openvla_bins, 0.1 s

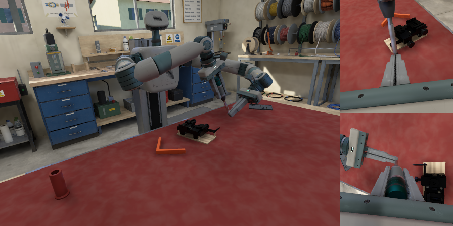R 253 -94 957, 44 77 47, -71 61 -33, 34. L 320 4 1022, -72 69 -11, -41 -29 86, 3. Base. Camera 481, -7 -94 -35

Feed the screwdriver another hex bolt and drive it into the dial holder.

127 129 127 128 128 128 0 128 128 128 128 128 128 1 128 128 128
